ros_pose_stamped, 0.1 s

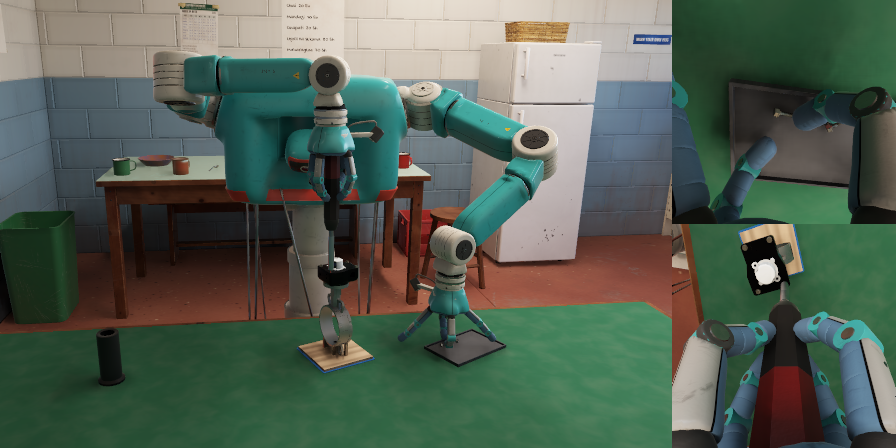R 437 19 344, 0 2 -100, 81 -58 -1, 21, tips 0 -17 123, 18 0 122, 0 18 123, -16 0 123. L 400 266 14, 0 0 -100, -100 8 0, 21, tips 0 17 111, 93 0 111, 0 -17 111, -96 0 108. Base. Camera 1522 -62 587, -96 8 -27, 8 100 1
right_pose: {position: {x: 0.4367, y: 0.0195, z: 0.3437}, orientation: {x: -0.889, y: -0.457, z: -0.004, w: 0.009}}
right_gripper: {position: 0.0210}
right_thumb: {thumb_x: 0.0000, thumb_y: -0.0168, thumb_z: 0.1227}
right_index: {index_x: 0.0181, index_y: 0.0000, index_z: 0.1224}
right_middle: {middle_x: 0.0000, middle_y: 0.0176, middle_z: 0.1226}
right_ring: {ring_x: -0.0162, ring_y: 0.0000, ring_z: 0.1227}
left_pose: {position: {x: 0.3998, y: 0.2660, z: 0.0140}, orientation: {x: 0.677, y: -0.736, z: 0.002, w: 0.000}}
left_gripper: {position: 0.0211}
left_thumb: {thumb_x: 0.0000, thumb_y: 0.0173, thumb_z: 0.1110}
left_index: {index_x: 0.0933, index_y: 0.0000, index_z: 0.1112}
left_middle: {middle_x: 0.0000, middle_y: -0.0172, middle_z: 0.1112}
left_ring: {ring_x: -0.0962, ring_y: 0.0000, ring_z: 0.1083}
base: {forward: 0.0000, left: 0.0000, turn_left: 0.000}

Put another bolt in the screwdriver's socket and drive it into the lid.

right_pose: {position: {x: 0.4360, y: 0.0193, z: 0.3376}, orientation: {x: -0.889, y: -0.457, z: -0.003, w: 0.009}}
right_gripper: {position: 0.0062}
right_thumb: {thumb_x: -0.0010, thumb_y: 0.0032, thumb_z: 0.1107}
right_index: {index_x: -0.0109, index_y: 0.0070, index_z: 0.1034}
right_middle: {middle_x: 0.0000, middle_y: -0.0134, middle_z: 0.1016}
right_ring: {ring_x: 0.0127, ring_y: 0.0070, ring_z: 0.1037}
left_pose: {position: {x: 0.3998, y: 0.2660, z: 0.0139}, orientation: {x: 0.677, y: -0.736, z: 0.002, w: 0.000}}
left_gripper: {position: 0.0213}
left_thumb: {thumb_x: 0.0000, thumb_y: 0.0180, thumb_z: 0.1110}
left_index: {index_x: 0.0966, index_y: 0.0000, index_z: 0.1080}
left_middle: {middle_x: 0.0000, middle_y: -0.0173, middle_z: 0.1112}
left_ring: {ring_x: -0.0955, ring_y: 0.0000, ring_z: 0.1091}
base: {forward: 0.0001, left: 0.0000, turn_left: 0.000}
